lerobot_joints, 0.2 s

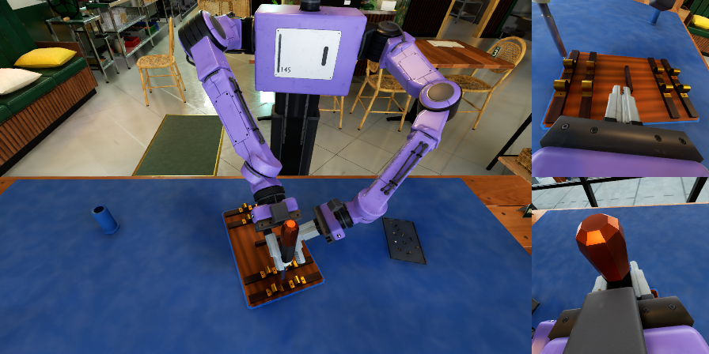R joints 106 6 34 72 3 21 -52, 729 -23 169, 78 36 -50, 42 -91 0, 35. L joints 76 27 61 69 21 -31 70, 586 4 50, 22 -86 -46, -97 -26 0, 4. Torso joints 771. Base. Camera 989 -58 634, -74 -5 -68, -9 100 2
{"right_j1.pos": 105.7, "right_j2.pos": 5.8, "right_j3.pos": 34.2, "right_j4.pos": 72.5, "right_j5.pos": 2.6, "right_j6.pos": 20.8, "right_j7.pos": -51.6, "right_grip.pos": 37, "left_j1.pos": 76.3, "left_j2.pos": 26.6, "left_j3.pos": 60.9, "left_j4.pos": 68.8, "left_j5.pos": 20.6, "left_j6.pos": -31.0, "left_j7.pos": 69.5, "left_grip.pos": 5, "t1.pos": 771.4, "forward.pos": 0.0, "left.pos": 0.0, "turn_left.pos": 0.0}

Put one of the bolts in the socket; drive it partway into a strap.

{"right_j1.pos": 101.9, "right_j2.pos": 5.9, "right_j3.pos": 35.5, "right_j4.pos": 69.1, "right_j5.pos": -0.2, "right_j6.pos": 20.5, "right_j7.pos": -51.2, "right_grip.pos": 28, "left_j1.pos": 74.1, "left_j2.pos": 23.8, "left_j3.pos": 61.1, "left_j4.pos": 64.8, "left_j5.pos": 20.9, "left_j6.pos": -31.6, "left_j7.pos": 69.2, "left_grip.pos": 8, "t1.pos": 771.6, "forward.pos": 0.0, "left.pos": 0.0, "turn_left.pos": 0.0}
